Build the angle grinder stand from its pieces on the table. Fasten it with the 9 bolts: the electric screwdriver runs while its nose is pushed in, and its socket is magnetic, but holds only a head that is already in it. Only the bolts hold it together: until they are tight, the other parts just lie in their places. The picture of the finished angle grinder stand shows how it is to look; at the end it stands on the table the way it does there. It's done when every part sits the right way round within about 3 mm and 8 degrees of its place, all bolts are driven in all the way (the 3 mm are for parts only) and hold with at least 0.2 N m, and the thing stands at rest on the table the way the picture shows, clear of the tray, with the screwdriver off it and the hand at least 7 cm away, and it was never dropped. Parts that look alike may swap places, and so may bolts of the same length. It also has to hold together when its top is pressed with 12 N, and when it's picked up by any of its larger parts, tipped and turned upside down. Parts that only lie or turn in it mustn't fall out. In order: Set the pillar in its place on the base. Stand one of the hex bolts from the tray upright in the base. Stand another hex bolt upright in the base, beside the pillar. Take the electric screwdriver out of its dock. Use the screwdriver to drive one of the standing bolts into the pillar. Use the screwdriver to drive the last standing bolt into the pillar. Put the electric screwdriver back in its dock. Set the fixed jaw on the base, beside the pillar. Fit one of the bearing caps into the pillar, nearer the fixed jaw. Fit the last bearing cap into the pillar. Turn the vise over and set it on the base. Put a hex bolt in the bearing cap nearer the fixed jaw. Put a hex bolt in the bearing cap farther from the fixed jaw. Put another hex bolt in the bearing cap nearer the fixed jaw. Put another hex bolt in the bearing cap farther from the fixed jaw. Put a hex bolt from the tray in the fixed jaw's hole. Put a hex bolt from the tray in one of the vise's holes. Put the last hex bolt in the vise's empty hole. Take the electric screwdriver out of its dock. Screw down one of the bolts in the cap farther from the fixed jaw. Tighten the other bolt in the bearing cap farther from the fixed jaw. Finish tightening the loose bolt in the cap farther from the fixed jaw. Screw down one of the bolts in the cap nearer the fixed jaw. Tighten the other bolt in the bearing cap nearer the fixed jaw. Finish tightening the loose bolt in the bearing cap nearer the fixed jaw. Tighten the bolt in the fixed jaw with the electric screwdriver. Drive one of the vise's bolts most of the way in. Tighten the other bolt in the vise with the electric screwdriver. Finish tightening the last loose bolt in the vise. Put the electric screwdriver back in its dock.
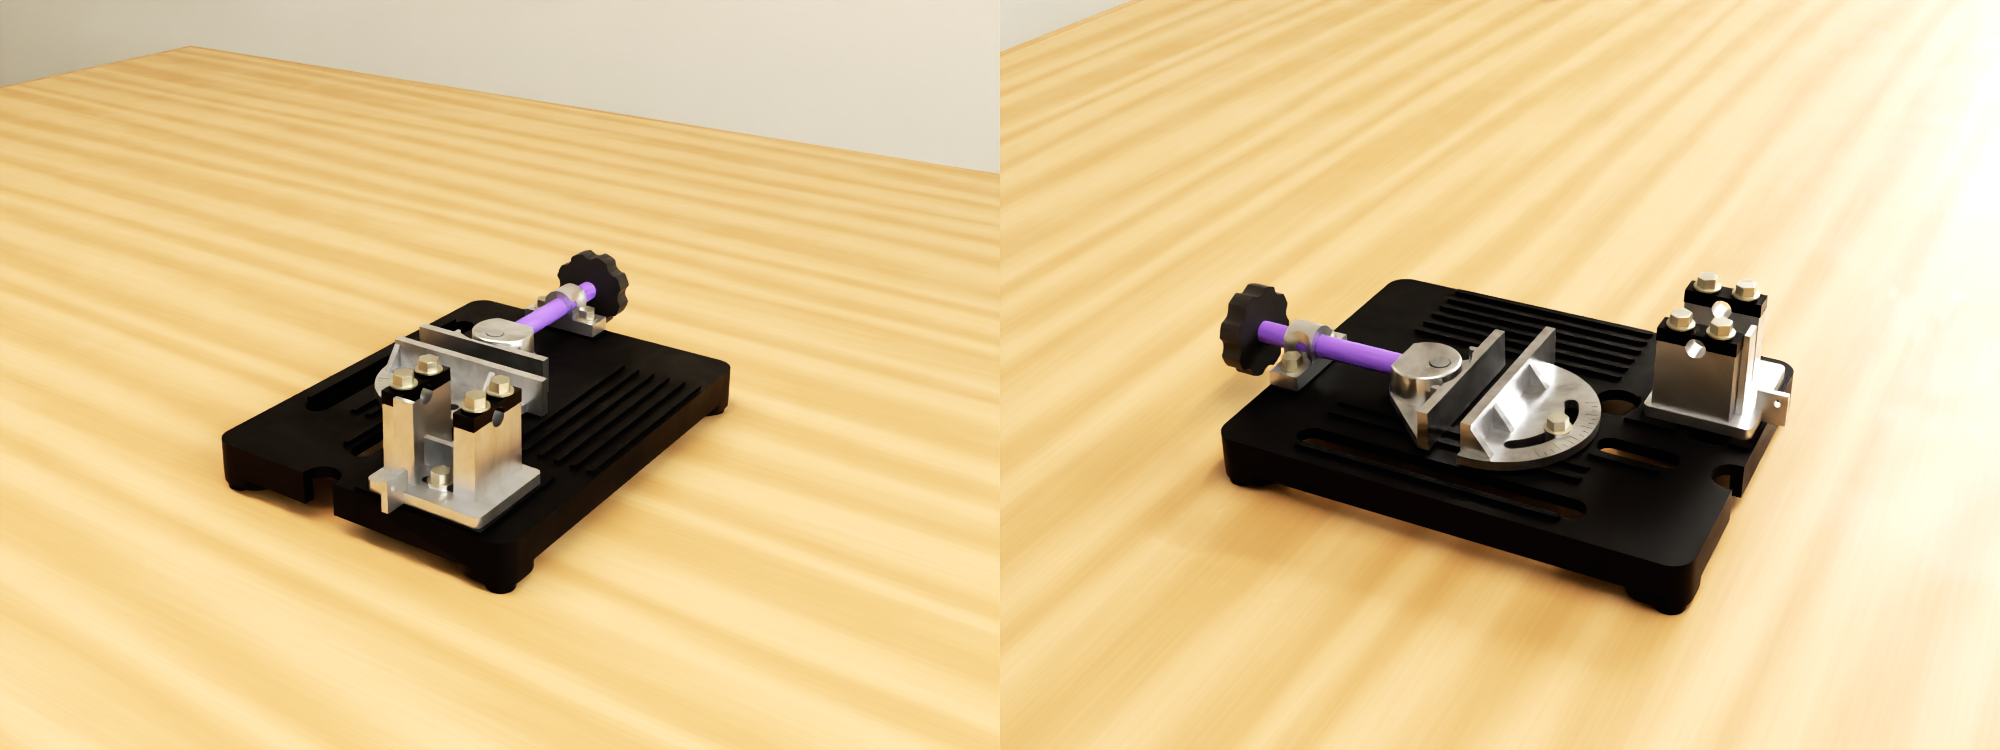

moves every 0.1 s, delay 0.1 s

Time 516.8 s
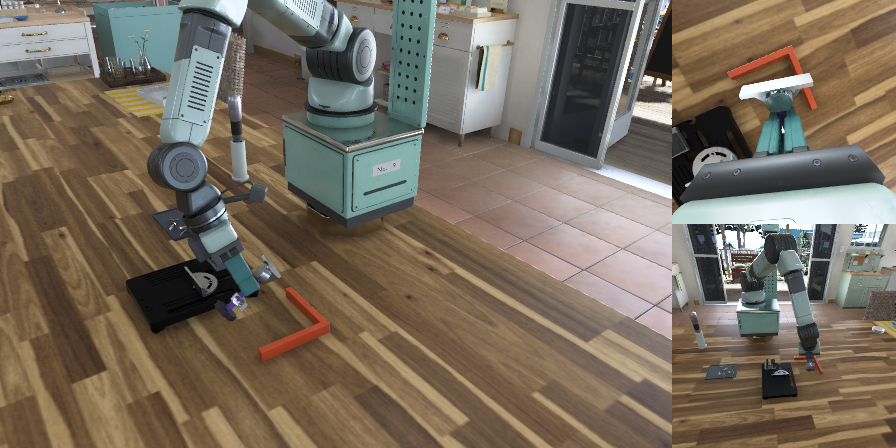C528 R463631438537593495534481408009e463510483

R443508518494493525500
R442509518494493526500
R446511516495494525500
R453512515496495522500
R460512513497495518500
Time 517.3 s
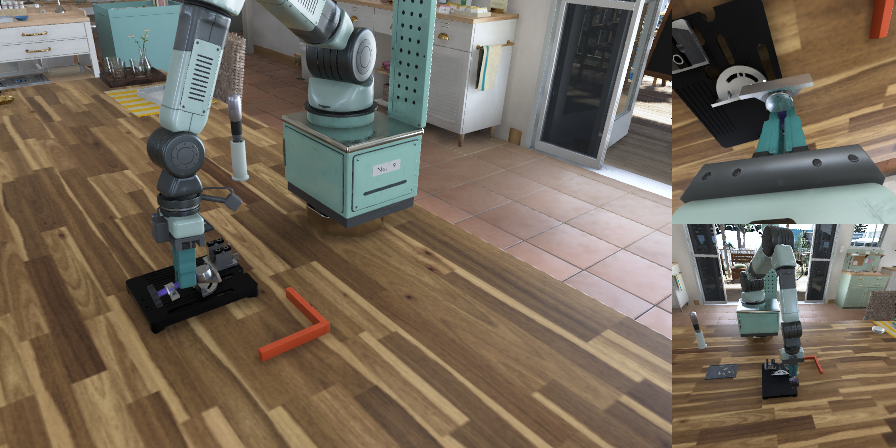C528 R434635448493599487551492415009e464506486

R472512509498497513500
R486513504499499507500
R496510501
hold
hold
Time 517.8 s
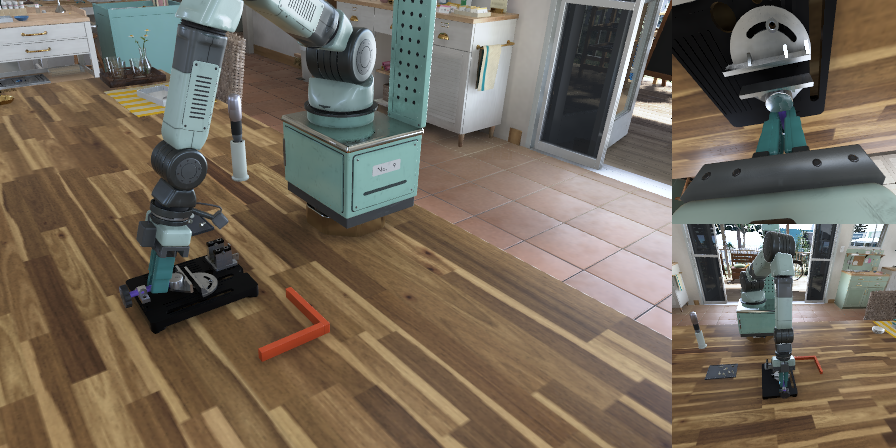C528 R422641452475595483556500417009e462511483

hold
hold
hold
hold
hold
hold
hold
hold
hold
hold
hold
R500500500
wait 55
R500500500
R500503500
R500506500
R499507500
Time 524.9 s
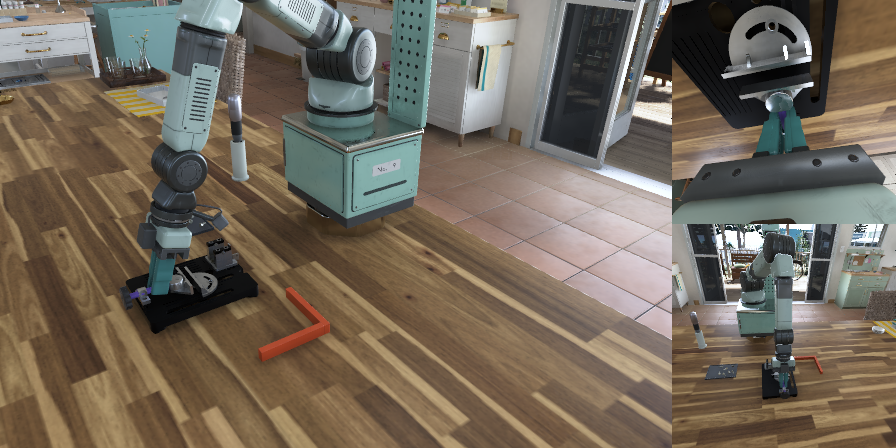C528 R422642452475595483556500417009e461511483

R499505500
R500504500
R501503499
hold
hold
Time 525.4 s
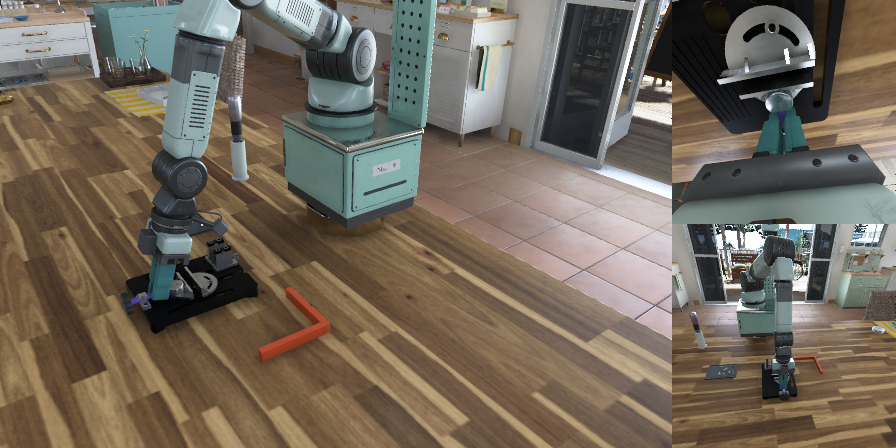C528 R421645452475595483556500417009e461513482

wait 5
R500502500500500500514
R500502500500500500509
hold
hold
R500500500
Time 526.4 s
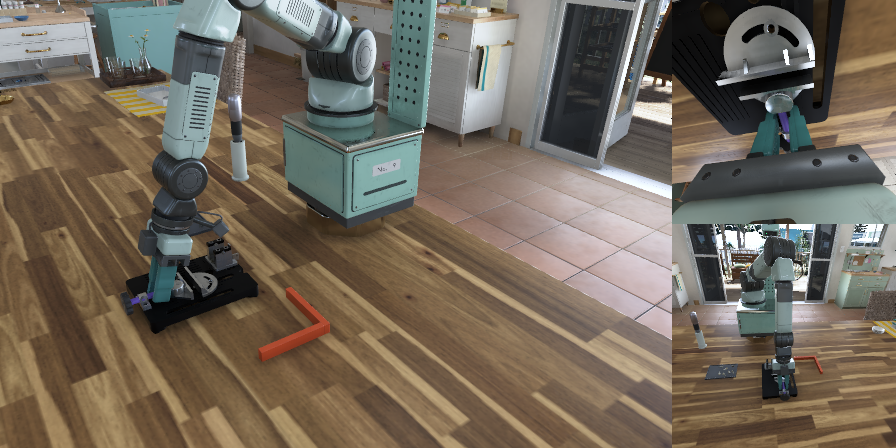C528 R422645452475595483556500417018e460514482

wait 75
R500498500
R501490499
R501482499500501500500
R501478503500502500500
R500480510501504498500
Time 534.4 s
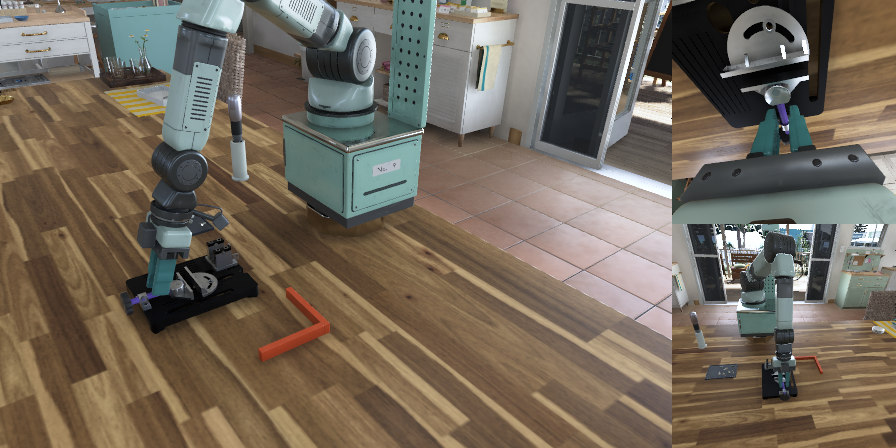C528 R422639452475595483555500416018e463509484

R499489520503508495500
R497498532504512492500
R496505545506517490500
R497508554507521488500
R499508556507524486500
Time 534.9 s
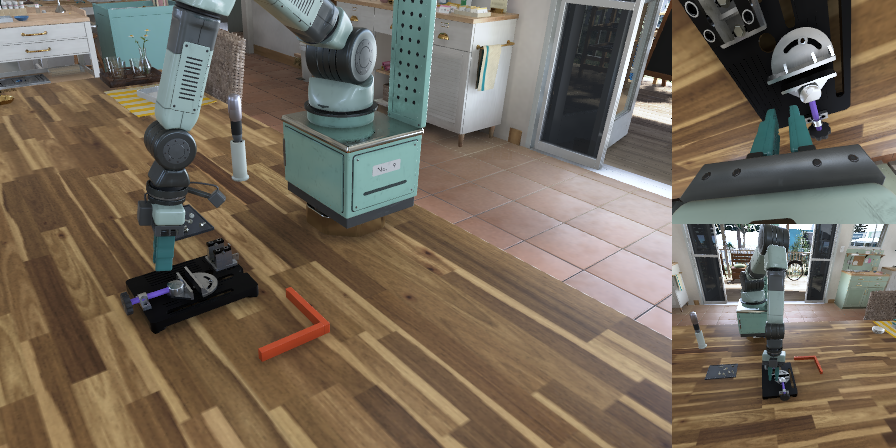C528 R421638471487599496532500405018e458505490

R503507552505524485503
R506507549505525485500
R509507544504524486500
R510505540502525486496
R510503536501525486500
